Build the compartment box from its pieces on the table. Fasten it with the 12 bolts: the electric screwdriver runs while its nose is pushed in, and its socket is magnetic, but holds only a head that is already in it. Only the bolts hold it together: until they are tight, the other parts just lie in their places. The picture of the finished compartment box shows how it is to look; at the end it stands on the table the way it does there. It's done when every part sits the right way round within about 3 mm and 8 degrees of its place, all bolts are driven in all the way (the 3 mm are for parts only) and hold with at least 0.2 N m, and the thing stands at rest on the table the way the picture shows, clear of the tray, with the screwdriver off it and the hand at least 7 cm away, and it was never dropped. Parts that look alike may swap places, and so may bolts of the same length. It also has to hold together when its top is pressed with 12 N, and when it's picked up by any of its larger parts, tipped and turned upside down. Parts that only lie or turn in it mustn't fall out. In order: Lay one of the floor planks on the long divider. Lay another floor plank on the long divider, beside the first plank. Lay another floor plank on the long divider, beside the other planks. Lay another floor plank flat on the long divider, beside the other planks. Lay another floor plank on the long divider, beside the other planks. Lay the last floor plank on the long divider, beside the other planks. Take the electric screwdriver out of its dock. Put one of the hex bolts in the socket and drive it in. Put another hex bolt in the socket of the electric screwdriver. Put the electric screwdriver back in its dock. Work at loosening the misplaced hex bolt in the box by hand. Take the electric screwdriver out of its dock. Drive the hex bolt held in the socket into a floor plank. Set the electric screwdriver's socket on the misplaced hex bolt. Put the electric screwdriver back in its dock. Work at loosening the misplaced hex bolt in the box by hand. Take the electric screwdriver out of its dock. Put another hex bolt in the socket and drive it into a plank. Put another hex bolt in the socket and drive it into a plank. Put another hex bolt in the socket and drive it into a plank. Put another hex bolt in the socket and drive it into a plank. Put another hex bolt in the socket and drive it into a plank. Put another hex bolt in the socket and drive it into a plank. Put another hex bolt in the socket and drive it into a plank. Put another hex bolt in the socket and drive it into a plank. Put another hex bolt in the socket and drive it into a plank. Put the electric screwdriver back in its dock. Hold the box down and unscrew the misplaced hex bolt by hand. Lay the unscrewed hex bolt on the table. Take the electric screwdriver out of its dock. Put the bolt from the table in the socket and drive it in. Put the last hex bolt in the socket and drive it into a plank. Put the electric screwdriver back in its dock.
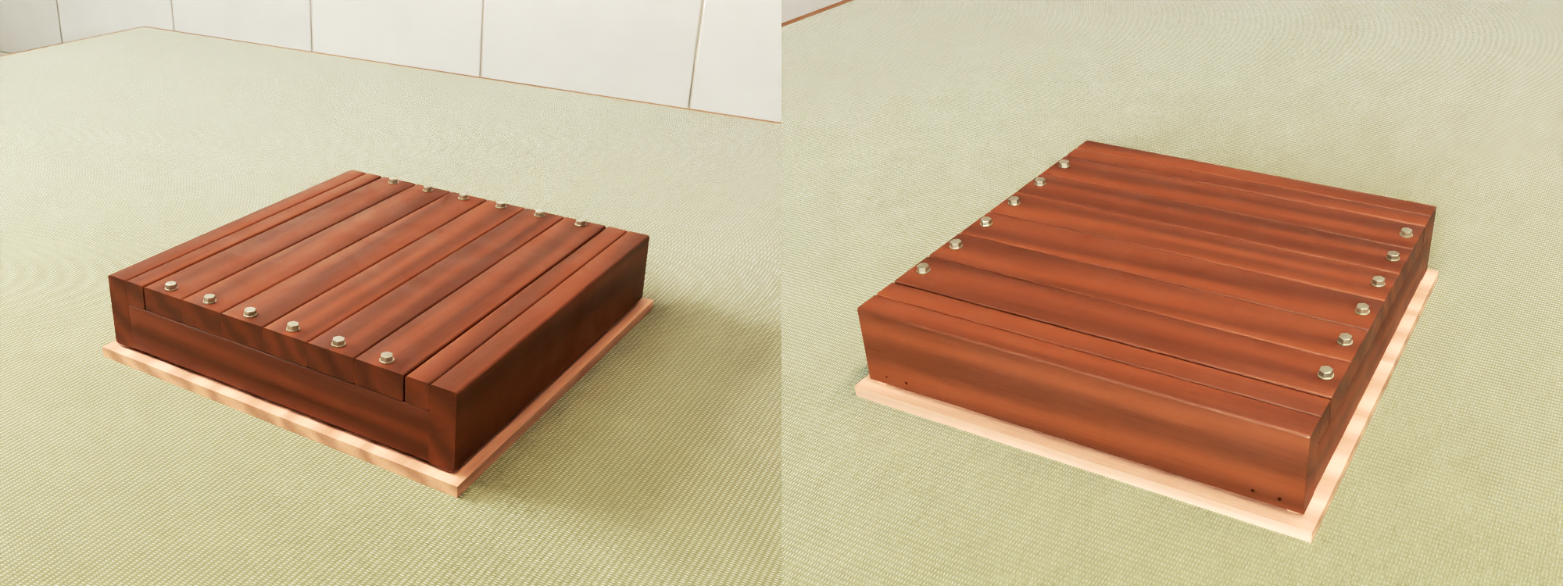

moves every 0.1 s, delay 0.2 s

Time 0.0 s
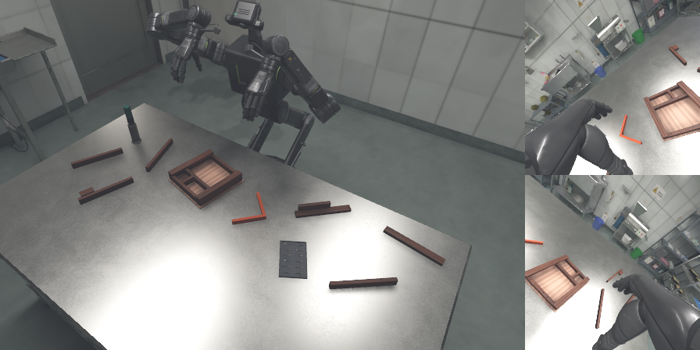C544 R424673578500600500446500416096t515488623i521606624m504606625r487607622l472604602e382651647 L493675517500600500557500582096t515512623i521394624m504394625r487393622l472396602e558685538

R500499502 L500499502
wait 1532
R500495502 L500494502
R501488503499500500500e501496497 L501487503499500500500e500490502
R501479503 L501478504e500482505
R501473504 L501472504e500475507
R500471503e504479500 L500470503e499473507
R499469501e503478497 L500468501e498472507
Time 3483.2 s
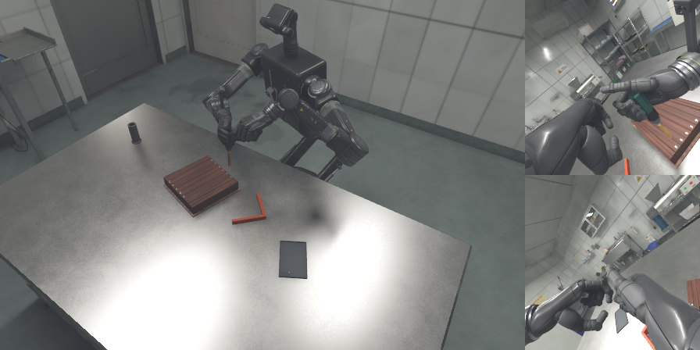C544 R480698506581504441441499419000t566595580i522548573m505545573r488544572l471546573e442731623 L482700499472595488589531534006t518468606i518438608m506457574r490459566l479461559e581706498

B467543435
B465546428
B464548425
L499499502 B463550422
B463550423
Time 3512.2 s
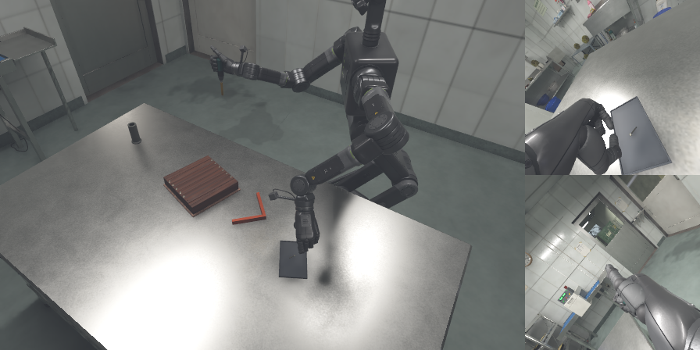C544 R432690637402502480480500598000t566595580i522548573m505545572r488543572l471546573e545721658 L532754425501600500497500600002t518465606i519441608m506457574r490460566l479461559e588653453

L498499499500519501500
L498498499500519500500
L499498499500519500500
L499498498500519501500
L498499499500520501500
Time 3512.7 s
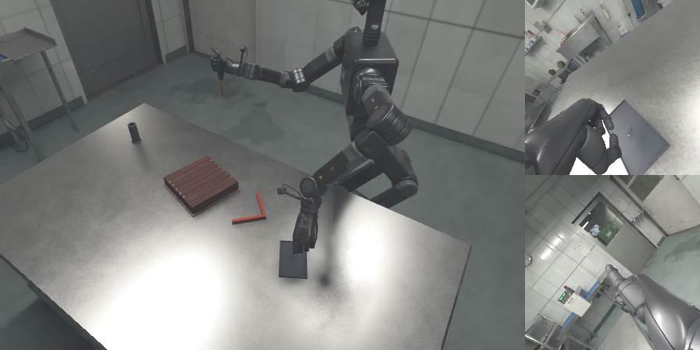C544 R432690637402502480480500598000t566595580i522548573m505545572r488543572l471546573e545721658 L531754424501600500531499595002t518465606i519441608m506457574r490460566l479461559e589647454

L498499499500519500500
L498498499500519500500
L498498499500519500500
L498498499500519501500
L498499499500519501500
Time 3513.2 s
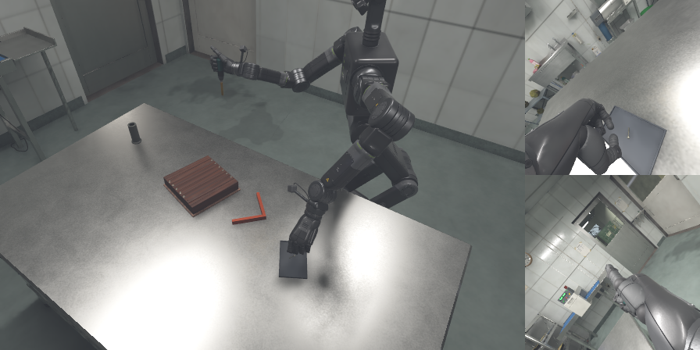C544 R432690637402502480480500598000t566595580i522548573m505545572r488543572l471546573e545721658 L529754423501600500562499578002t518465606i519441608m506457574r490460566l479461559e590643455

L499499499500519500500
L499499499500519500500
L499499499500519500500
L498499500500519500500
L498498499500519500500
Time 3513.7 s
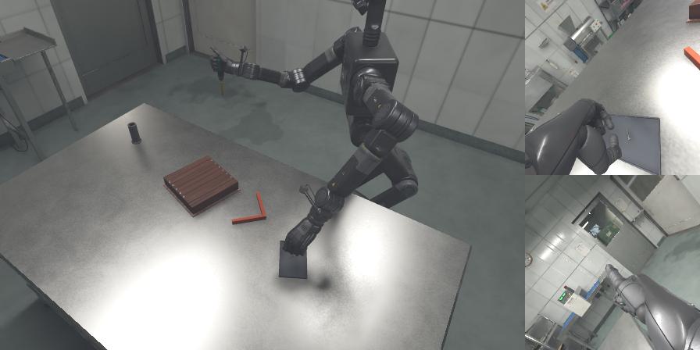C544 R432690637402502480480500598000t566595580i522548573m505545572r488543572l471546573e545721658 L528754422501600500585499553002t518465606i519441608m506457574r490460566l479461559e592644454

L498498499500520501500
L499498499500520501500
L498499499500519500500
L498499498500519500500
L499499499500519500500
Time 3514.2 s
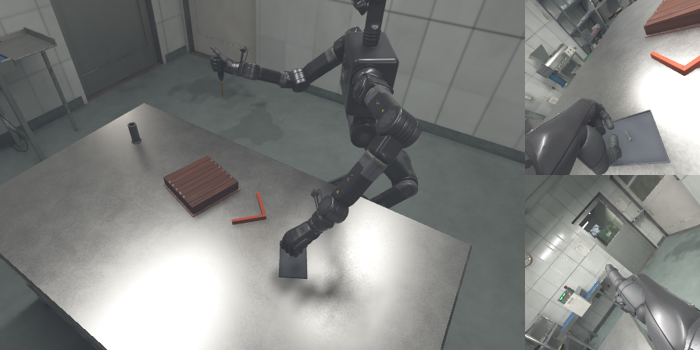C544 R432690637402502480480500598000t566595580i522548573m505545572r488543572l471546573e545721658 L527754421500600500598500520002t518465606i519441608m506457574r490460566l479461559e596649453

L499498499500519500500
L499498499500519500500
L498499500500519500500
L497498499500519501500
L497499499500519500500
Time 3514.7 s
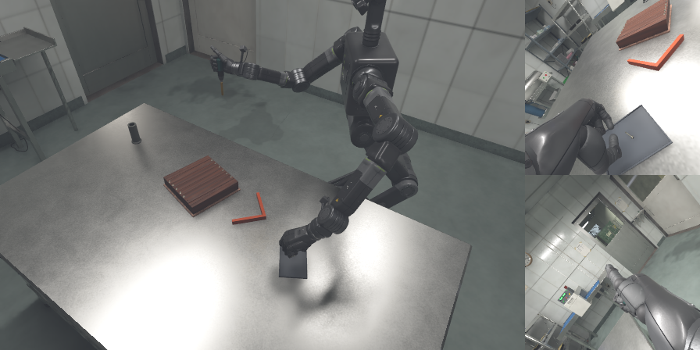C544 R432690637402502480480500598000t566595580i522548573m505545572r488543572l471546573e545721658 L526754421501600500599499485002t518465606i519441608m506457574r490460566l479461559e594654452

L498501499500518500500
L499506500500515500500
L500510500500512500500
L500513501500508500500
L500513501500505500500
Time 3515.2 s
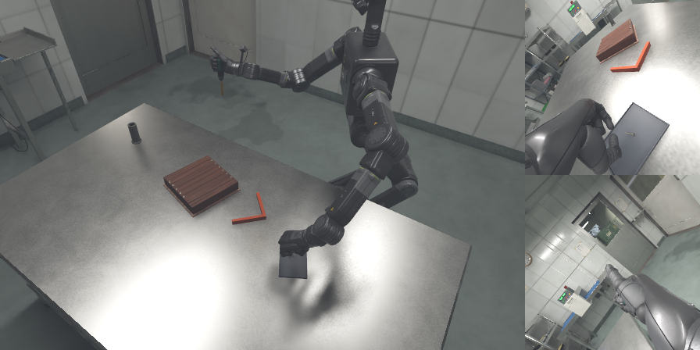C544 R432690637402502480480500598000t566595580i522548573m505545572r488543572l471546573e545721658 L524756420500600500590500456002t518465606i519441608m506457574r490460566l479461559e590663452

L500512501
L500508501
L500504501
hold
hold
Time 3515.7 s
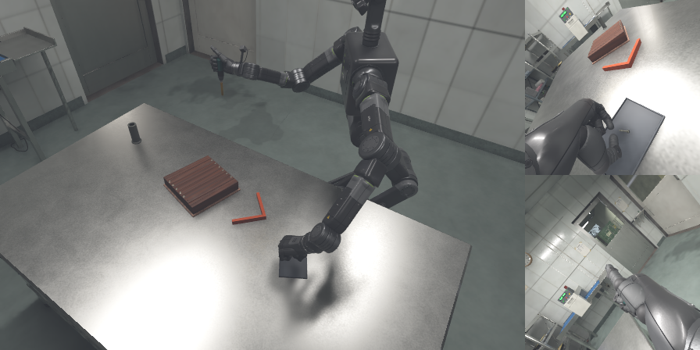C544 R432690637402502480480500598000t566595580i522548573m505545572r488543572l471546573e545721658 L524763420500600500587500450002t518465606i519441608m506457574r490460566l479461559e587671452

hold
hold
L501498501
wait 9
L501499502
L503502507
L505505511
L504507509500501500500
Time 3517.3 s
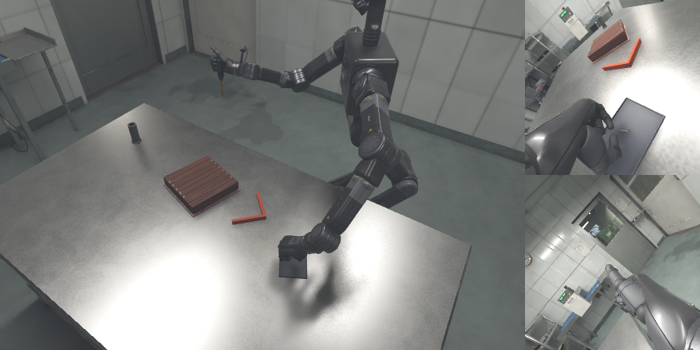C544 R432690637402502480480500598000t566595580i522548573m505545572r488543572l471546573e545721658 L524763420500600500587500450002t518465606i519441608m506457574r490460566l479461559e587671452

L502505504
L501504501
L501503500
L501503501
hold
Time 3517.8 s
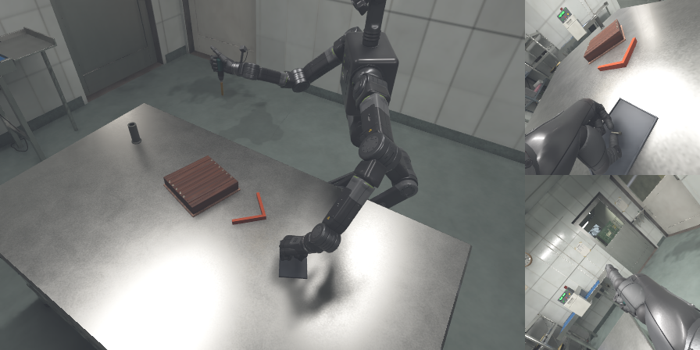C544 R432690637402502480480500598000t566595580i522548573m505545572r488543572l471546573e545721658 L525766423501600500586500449002t518465606i519441608m506457574r490460566l479461559e587671452

L500500501
L500500501
hold
hold
hold
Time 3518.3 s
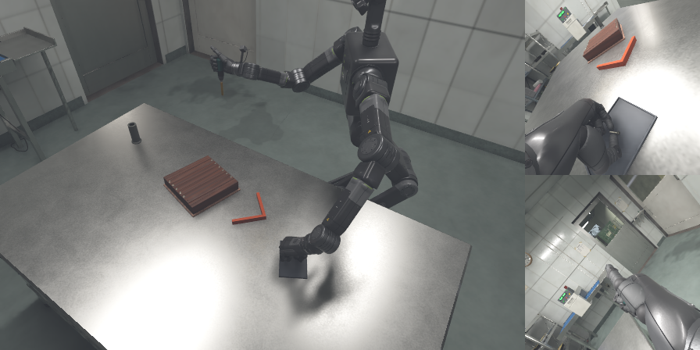C544 R432690637402502480480500598000t566595580i522548573m505545572r488543572l471546573e545721658 L525768423501600500586500449002t518465606i519441608m506457574r490460566l479461559e587672452

hold
hold
L501499501
hold
L501500501
L501500501
L501500501
L501500501
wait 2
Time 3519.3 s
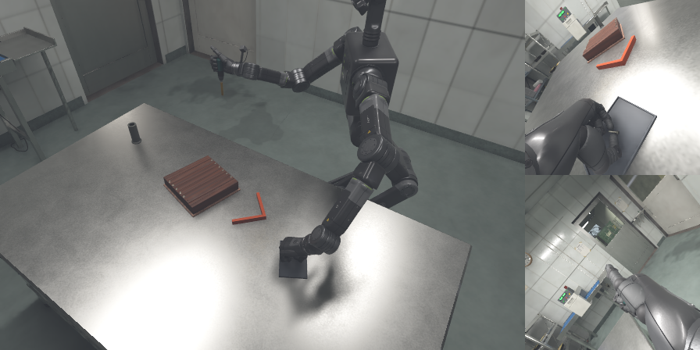C544 R432690637402502480480500598000t566595580i522548573m505545572r488543572l471546573e545721658 L525768423500600500586500450002t518465606i519441608m506457574r490460566l479461559e587673452

hold
hold
hold
hold
L500499501
L501500501
L501500501
L501500501i499499500
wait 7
Lt499496500i500503501
Lt500496500i501504501
Li501504500
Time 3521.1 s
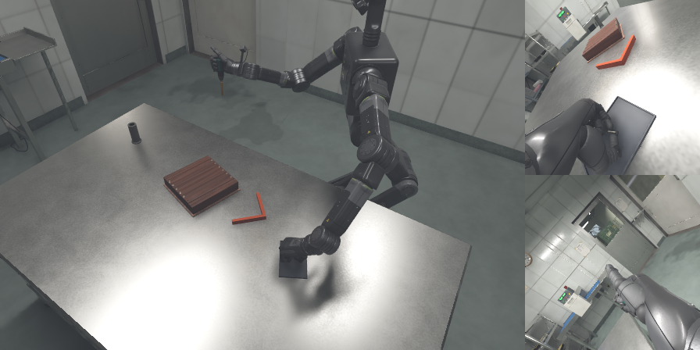C544 R432690637402502480480500598000t566595580i522548573m505545572r488543572l471546573e545721658 L525769423500600500586500449002t518465606i518441607m506457574r490460566l479461559e586673452

Lt500498500i500505500
Li500505500
Lt500497500
Lt500501500i500499500
Lt500499499i500501499
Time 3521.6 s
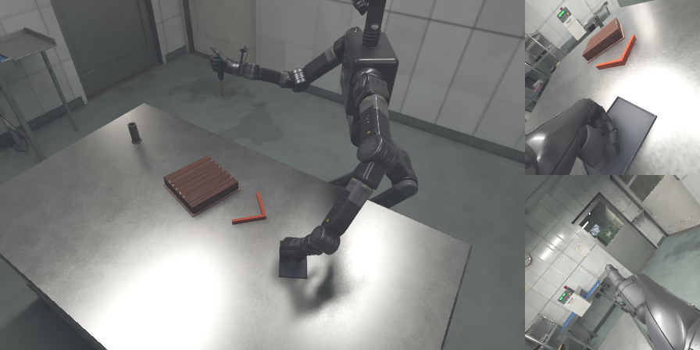C544 R432690638402502480480500598000t566595580i522548573m505545572r488543572l471546573e545721658 L525769423500600500586500450000t517461607i519447608m506457574r490460566l479461559e586673452

Lt501497498i501503498m500500498r500500498l500499498
L501500501m500500497r500500497l500500497
L501498501m500500497r500500497
L501496501t500497498i500503499m500500497r500500497l500500498
L501493501m500500497r500500497l501499498
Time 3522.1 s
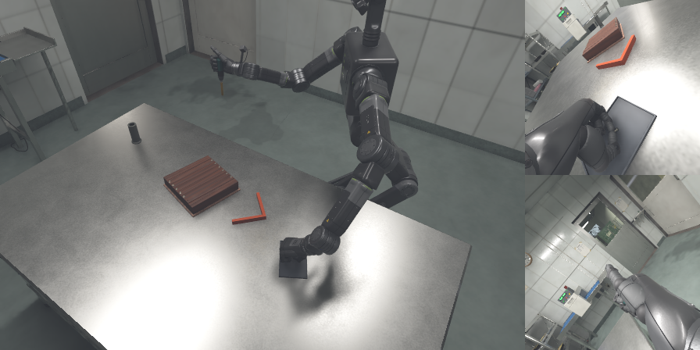C544 R432690637402502480480500598000t566595580i522548573m505545572r488543572l471546573e545721658 L525769423500600500586500450000t518460606i520447607m506457571r490460563l479461557e586673452

L500490501t500496498i500504498m500500497r500500497l501499498
L500490500m500500497r500500497l500499498
Lm500500497l500500498
L501498501t500497499m500500497r500499498l500499498
Lm500499498
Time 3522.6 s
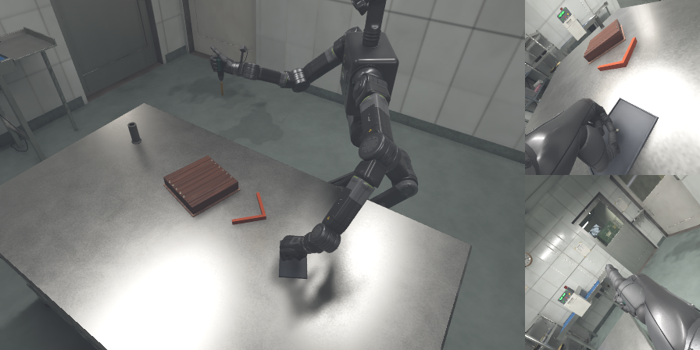C544 R432690637402502480480500598000t566595580i522548573m505545572r488543572l471546573e545721658 L525766423500600500586499449000t518460606i519448607m506456567r490460559l479460554e587671452

Lr500499499
Lr500499499
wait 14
R502497497500499500500 L501493501
R503495491499497500500 L501484501t500498499
R505493486497495501500 L500476503500499501500
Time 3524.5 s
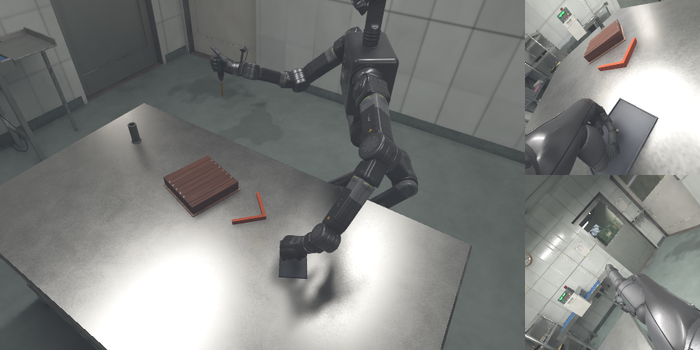C544 R432690637402502480480500598000t566595580i522548573m505545572r488543572l471546573e545721658 L525766423500600500586500449000t518460606i519448608m506456564r490458557l479459552e587671452

R506492485497494501500 L498473507502499501500
R507491483497494501500 L494474514505498500500
R507490481497493502500 L489477522507497500500
R507490478496492502500e500501497 L484482530509496501500
R508489476496491502500 L479486536512494502500
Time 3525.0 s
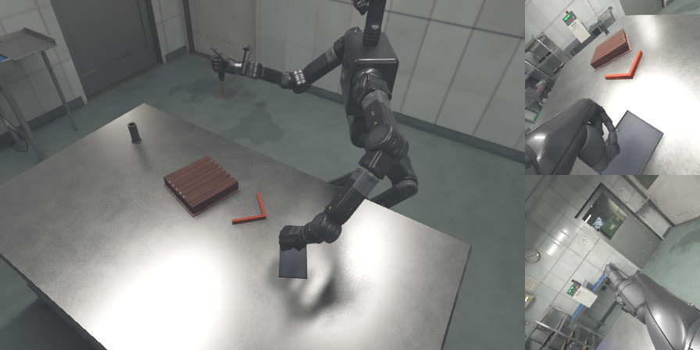C544 R435687629404499471471504596000t566595580i522548573m505545572r488543572l471546573e545722656 L523755427500600504587502452000t518460606i519448608m506456564r490458557l479459552e590663452

R509488475496491502500 L476489540514493502500
R508488475496491503500 L477490542514494502500i501504497
R508488475495490503500e499500496 L476490543515494502500
R509489476495490502500 L475488543515493502500
R509490477496491502500 L474488543514493502500
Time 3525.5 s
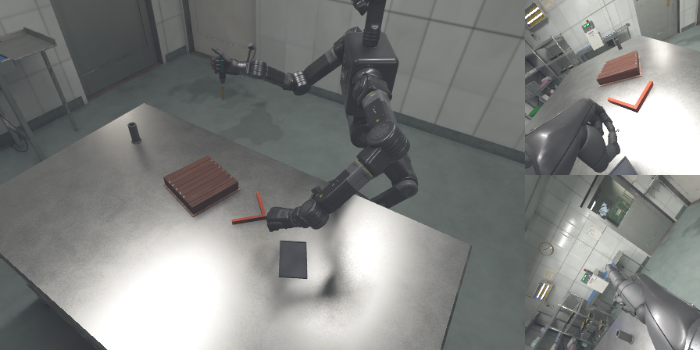C544 R439681615410491457456509589000t566595580i522548573m505545572r488543572l471546573e546723654 L511748447495596526592514463000t518460606i519448608m506456564r490458557l479459552e591661452

R508490476496491503500e499499494 L475489543514494501500
R508489475496491503500 L476490544514494501500
R508488476496491503500 L476490544514493502500
R508488477496490502500 L476490545514493502500
R507489478496490502500e497497496 L476490544515493502500
